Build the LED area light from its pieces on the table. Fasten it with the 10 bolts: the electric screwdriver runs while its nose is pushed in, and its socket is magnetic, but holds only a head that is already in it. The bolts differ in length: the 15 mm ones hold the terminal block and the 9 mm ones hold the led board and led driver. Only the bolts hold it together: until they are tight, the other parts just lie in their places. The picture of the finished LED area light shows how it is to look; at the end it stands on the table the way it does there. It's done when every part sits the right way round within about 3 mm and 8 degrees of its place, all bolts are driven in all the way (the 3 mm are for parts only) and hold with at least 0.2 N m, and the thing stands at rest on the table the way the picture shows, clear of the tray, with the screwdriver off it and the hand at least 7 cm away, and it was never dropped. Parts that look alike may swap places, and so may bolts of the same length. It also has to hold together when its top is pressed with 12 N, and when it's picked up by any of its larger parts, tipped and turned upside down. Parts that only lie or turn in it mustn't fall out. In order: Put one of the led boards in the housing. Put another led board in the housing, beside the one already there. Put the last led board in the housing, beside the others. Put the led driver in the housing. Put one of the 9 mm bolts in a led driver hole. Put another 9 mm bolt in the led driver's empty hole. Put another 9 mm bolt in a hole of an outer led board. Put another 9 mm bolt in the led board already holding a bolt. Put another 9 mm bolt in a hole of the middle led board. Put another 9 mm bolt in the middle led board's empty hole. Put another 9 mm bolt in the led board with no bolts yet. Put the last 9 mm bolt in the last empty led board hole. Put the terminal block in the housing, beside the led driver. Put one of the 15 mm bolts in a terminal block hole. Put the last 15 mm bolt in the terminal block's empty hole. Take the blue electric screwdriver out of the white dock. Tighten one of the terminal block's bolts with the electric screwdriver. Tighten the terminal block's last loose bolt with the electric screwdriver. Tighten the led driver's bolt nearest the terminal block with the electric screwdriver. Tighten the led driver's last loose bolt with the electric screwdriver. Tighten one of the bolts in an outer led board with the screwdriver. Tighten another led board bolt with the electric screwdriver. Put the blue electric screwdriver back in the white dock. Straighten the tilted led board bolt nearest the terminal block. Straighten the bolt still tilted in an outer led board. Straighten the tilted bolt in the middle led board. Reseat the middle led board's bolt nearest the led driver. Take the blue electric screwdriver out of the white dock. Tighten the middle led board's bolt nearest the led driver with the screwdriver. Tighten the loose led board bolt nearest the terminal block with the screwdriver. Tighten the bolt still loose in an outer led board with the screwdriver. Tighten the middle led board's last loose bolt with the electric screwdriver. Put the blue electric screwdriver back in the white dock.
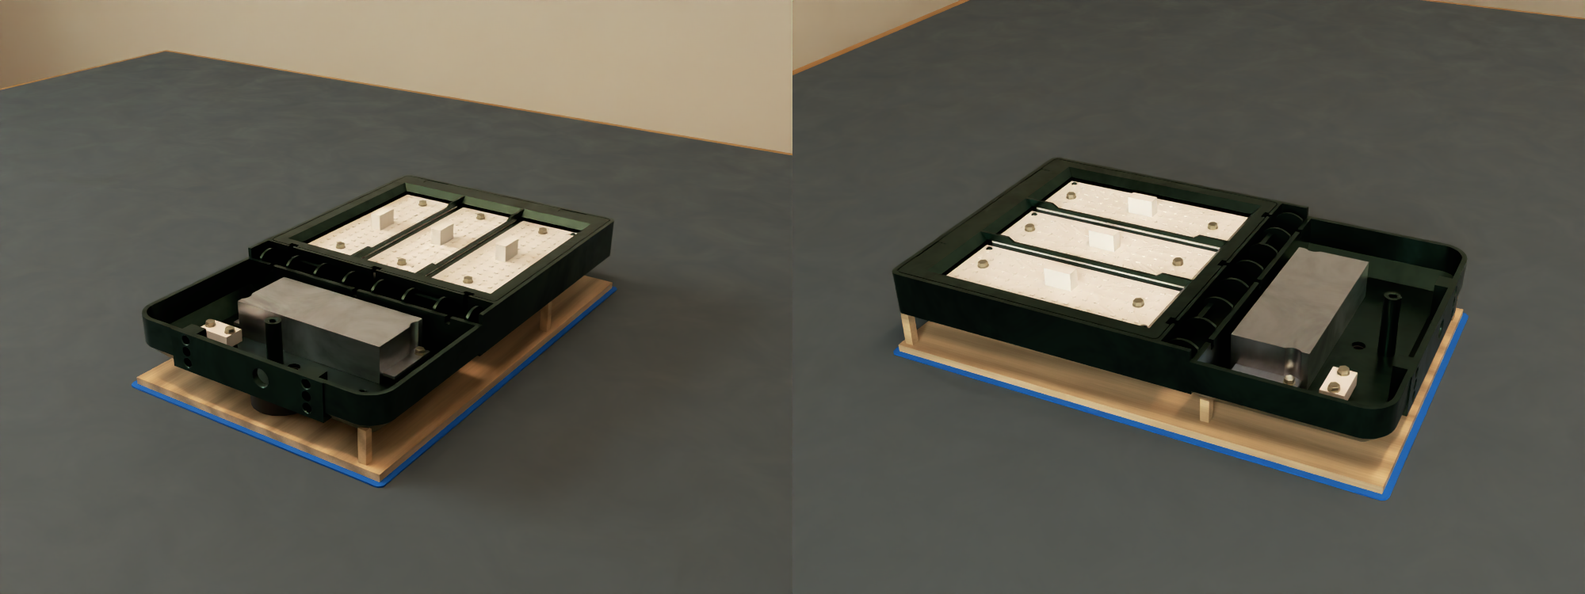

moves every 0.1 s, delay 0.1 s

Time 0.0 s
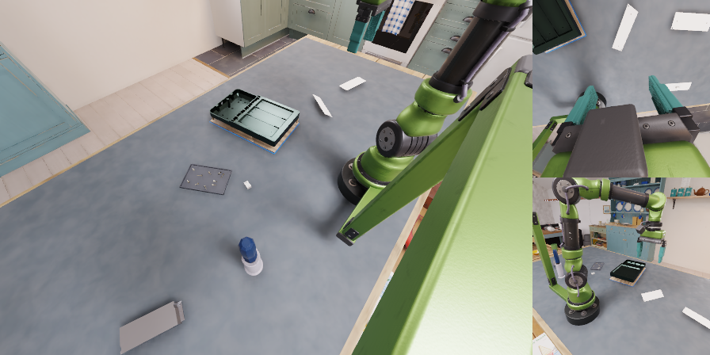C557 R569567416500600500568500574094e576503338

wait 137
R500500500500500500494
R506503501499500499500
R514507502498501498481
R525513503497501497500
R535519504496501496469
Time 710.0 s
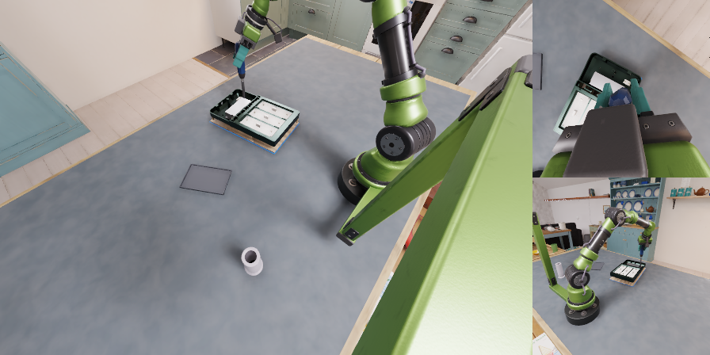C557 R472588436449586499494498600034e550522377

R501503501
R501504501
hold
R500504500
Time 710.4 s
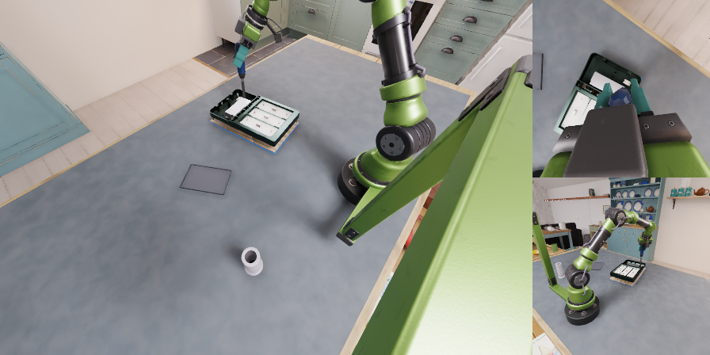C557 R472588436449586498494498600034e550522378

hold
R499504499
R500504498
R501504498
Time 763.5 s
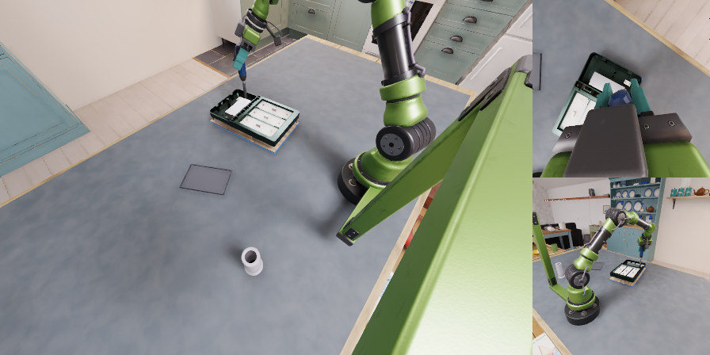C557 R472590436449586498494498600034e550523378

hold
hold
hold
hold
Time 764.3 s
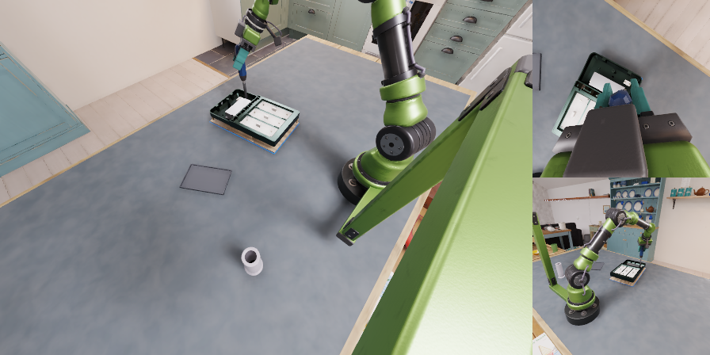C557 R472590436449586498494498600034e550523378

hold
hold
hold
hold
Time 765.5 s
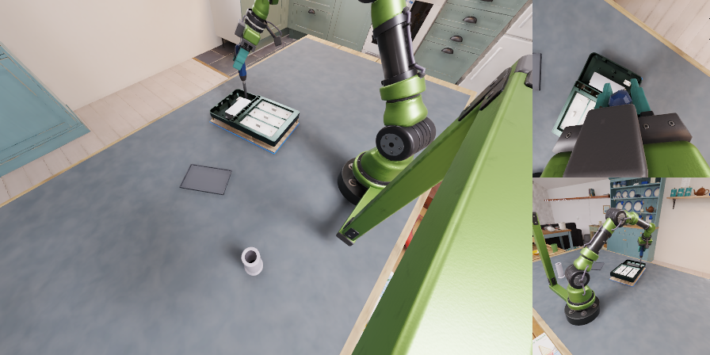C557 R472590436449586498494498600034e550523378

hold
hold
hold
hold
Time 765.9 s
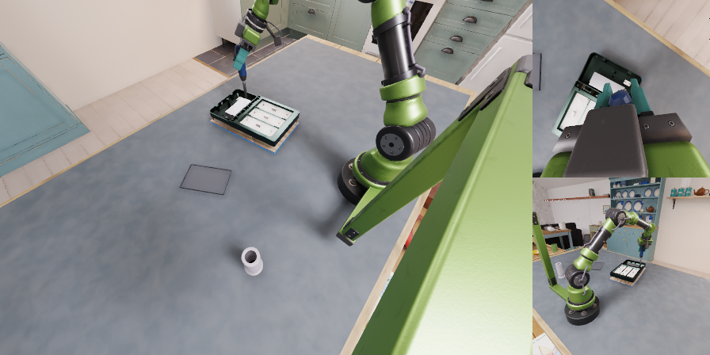C557 R472590436449586498494498600034e550523378

hold
hold
hold
hold
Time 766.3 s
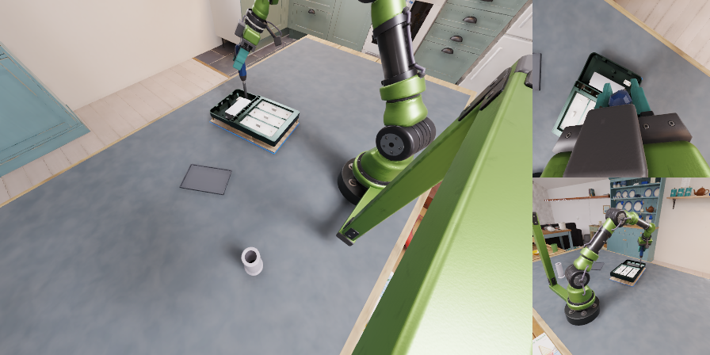C557 R472590436449586498494498600034e550523378

hold
hold
hold
hold
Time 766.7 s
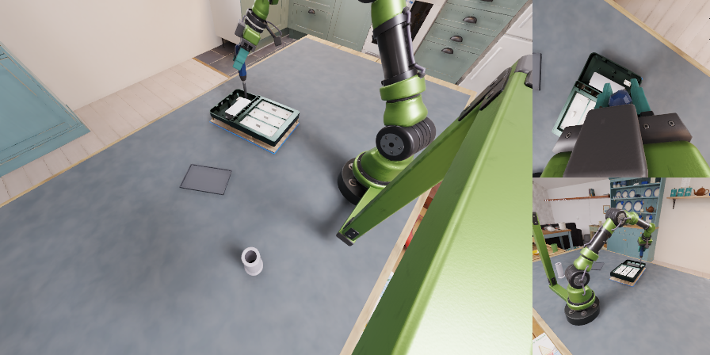C557 R472590436449586498494498600034e550523378

hold
hold
hold
hold
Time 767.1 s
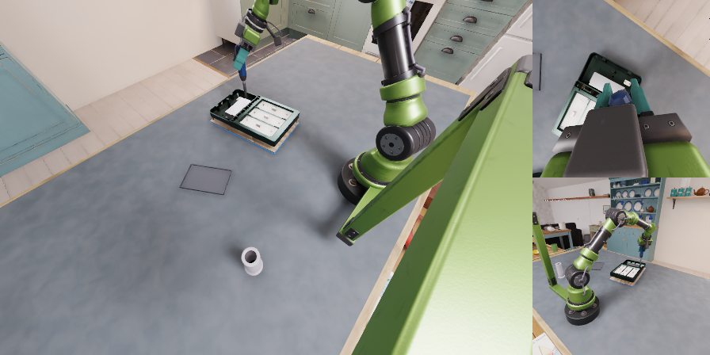C557 R472590436449586498494498600034e550523378

hold
hold
hold
hold
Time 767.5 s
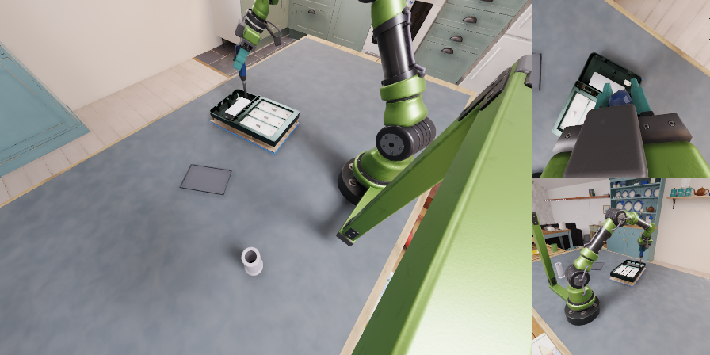C557 R472590436449586498494498600034e550523378

hold
hold
hold
hold
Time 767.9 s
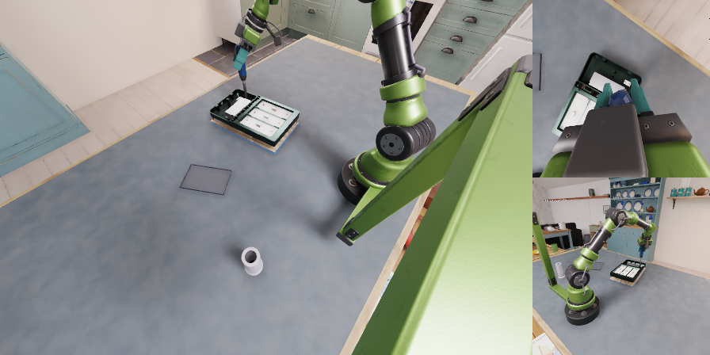C557 R472590436449586498494498600034e550523378

hold
R502501501
R502499501
R501497501
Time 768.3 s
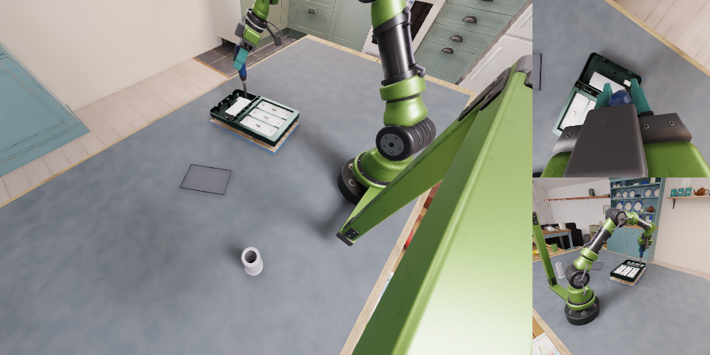C557 R472589436449586498494499600034e550523378

R500495501
R500492502
R501490502
R502489501
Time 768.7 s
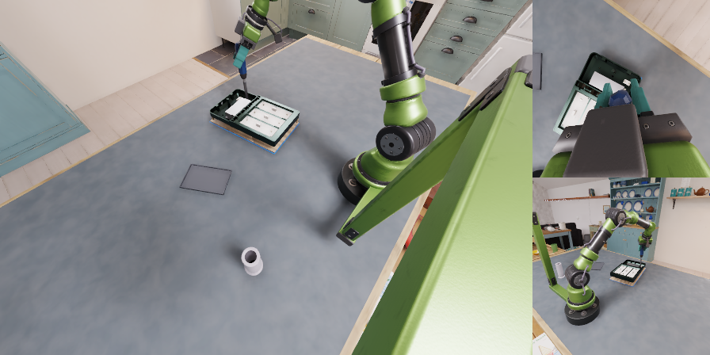C557 R472588436449586498494498600034e550523378

R502488501
R501489501
R500491501
hold
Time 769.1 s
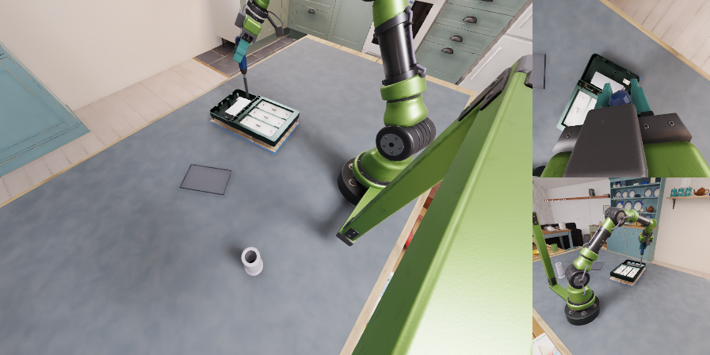C557 R473583437449586498494498600034e550522378

hold
hold
hold
hold
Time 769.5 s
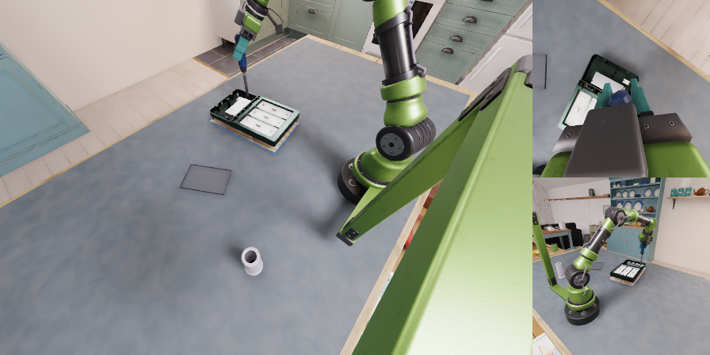C557 R473582437449586498494498600034e550522377

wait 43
R500499499500500501500
R500498500501500502500
R500498501501500502500
R500498501501500502500
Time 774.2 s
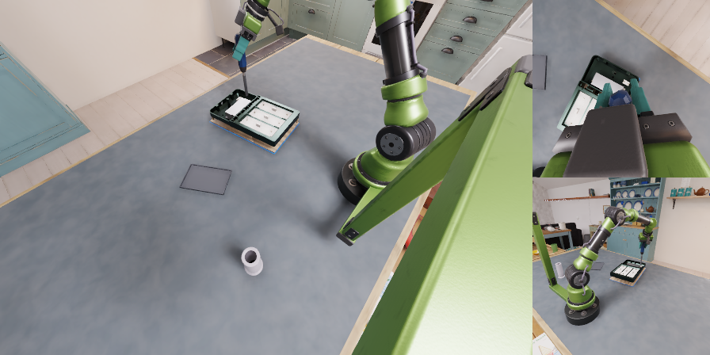C557 R473582437448585499494497600034e551522377

R500498500500500502500
R500498499500500502500
R500499500501500502500
R500499500
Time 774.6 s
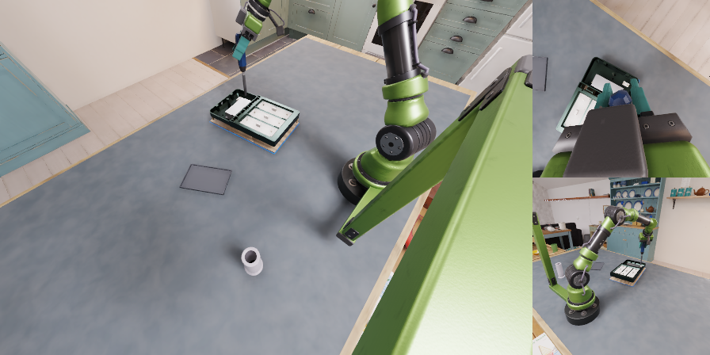C557 R473581437445584500494497600034e552521377

R500499500500500501500
hold
hold
hold
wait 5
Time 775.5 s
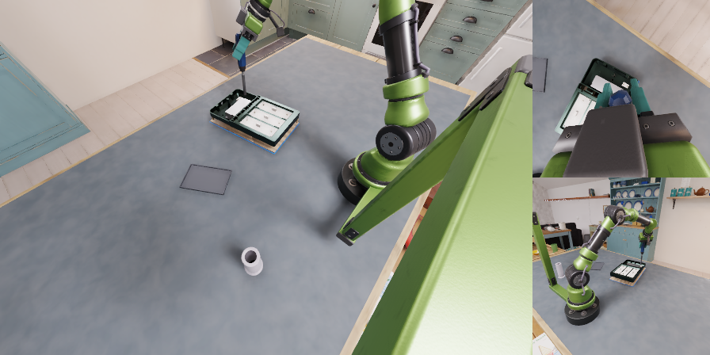C557 R472581437444583500494496600034e553521377

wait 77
R500502500
R500506499
R499508499
R499506500
R499505499
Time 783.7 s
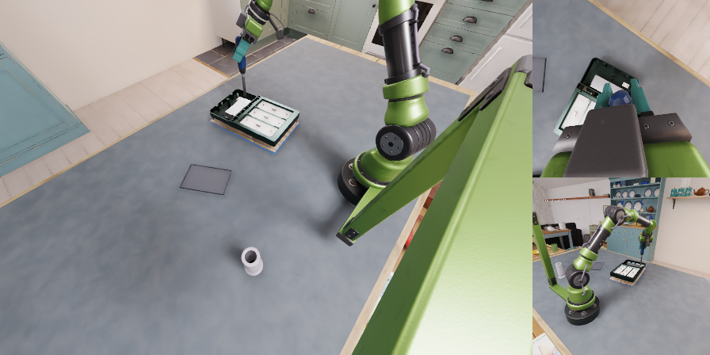C557 R472584437444583500494496600034e552521377

R499505499
R499504499
R499502499
hold
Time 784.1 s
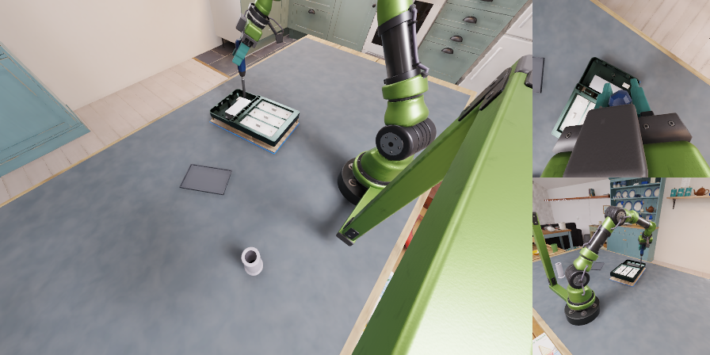C557 R472586436444583500494496600034e552521377

hold
R501500500
hold
hold
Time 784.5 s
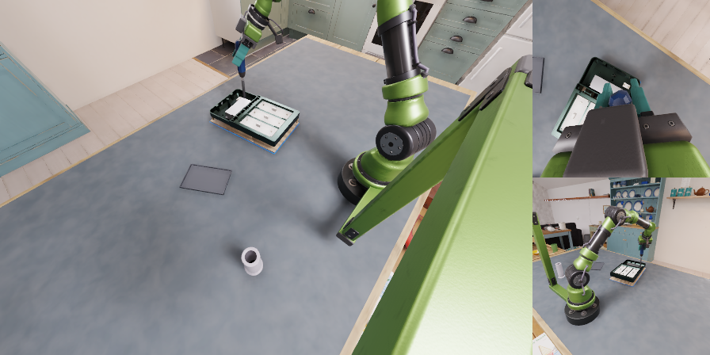C557 R472586436444583500494496600034e552521377

hold
hold
R500499500
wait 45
R500500500
R501501500
R501502500
R500501500
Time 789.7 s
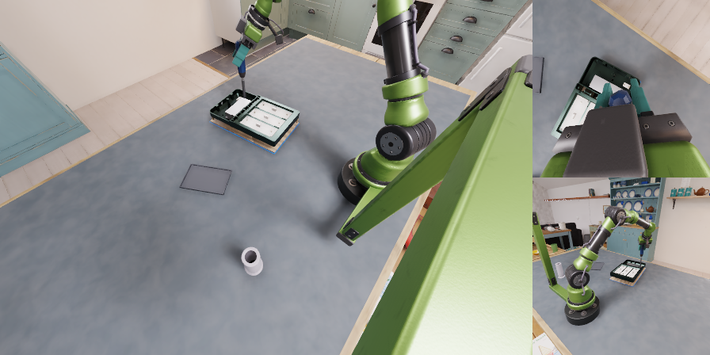C557 R472587436444583500494496600034e552521377

R500501499
hold
R501500499
R501500499
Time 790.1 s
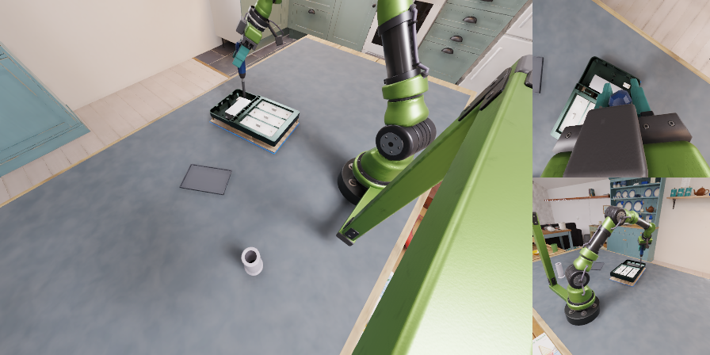C557 R472587436444583500494496600034e552521377

hold
R500500500
R500500501
hold
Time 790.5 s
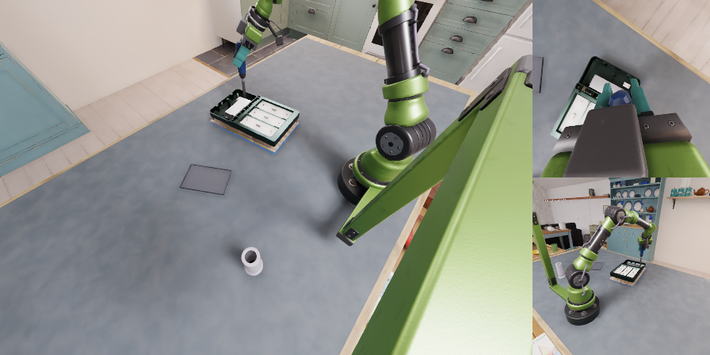C557 R472587436444583500494496600034e552521377

hold
R500500500
hold
R500500499
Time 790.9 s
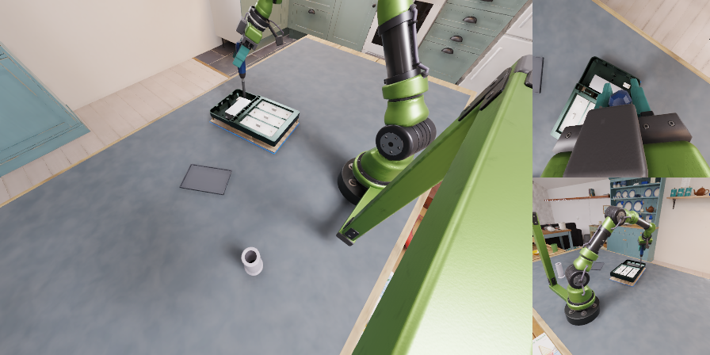C557 R472587436444583500494496600034e552521378

hold
R500501500
hold
hold
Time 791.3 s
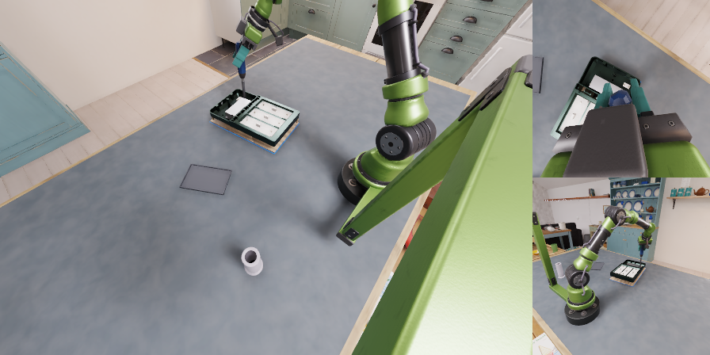C557 R472587436444583500494496600034e552521377

hold
R500501500
hold
hold
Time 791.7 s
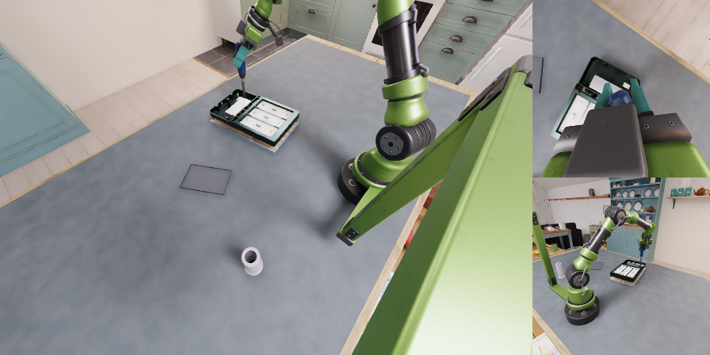C557 R472587436444583500494496600034e552521378

R501501499
hold
hold
R501501500
R501501501
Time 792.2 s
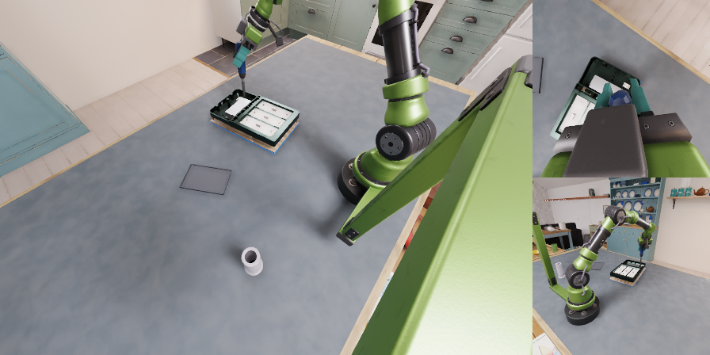C557 R472587436443582501494496600034e553521377

R501501502
R500501501
hold
R499501500
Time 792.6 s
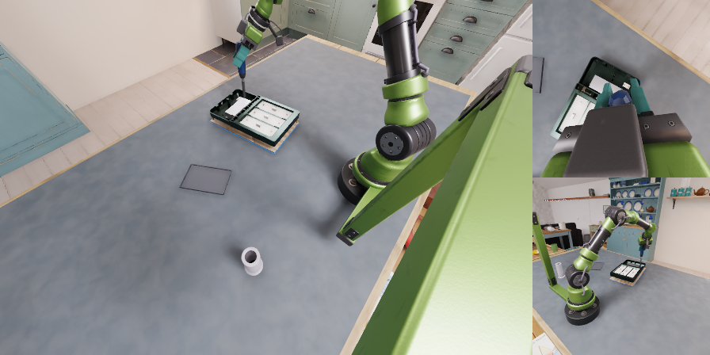C557 R472587436443582500494496600034e552521378

R499501499
R500501499
hold
R501502500
